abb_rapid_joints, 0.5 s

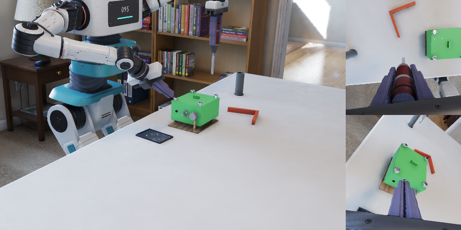R joints 76 69 -93 117 -66 34 -78, 436 -117 146, 22 76 -61, 91 7 41, 2. L joints 122 42 -106 97 -66 94 -124, 454 207 294, 0 1 -100, 5 -100 -1, 34. Torso joints 336. Camera 1226 -1449 615, -47 81 -34, 86 51 3
T_ROB_R: MoveAbsJ [76.1,69.3,-92.8,117.4,-65.8,34.1,-78.1], vmax, fine, tool0;
T_ROB_R: g_MoveTo 1.8;
T_ROB_L: MoveAbsJ [122.4,41.6,-105.9,97.2,-65.8,93.7,-124.2], vmax, fine, tool0;
T_ROB_L: g_MoveTo 33.8;
Set_torso [335.9];

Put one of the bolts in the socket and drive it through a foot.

T_ROB_R: MoveAbsJ [45.0,64.8,-74.4,115.3,-24.2,21.3,-103.7], vmax, fine, tool0;
T_ROB_R: g_MoveTo 0.0;
T_ROB_L: MoveAbsJ [120.8,24.6,-101.1,90.9,-62.3,92.3,-124.0], vmax, fine, tool0;
T_ROB_L: g_MoveTo 0.0;
Set_torso [335.0];
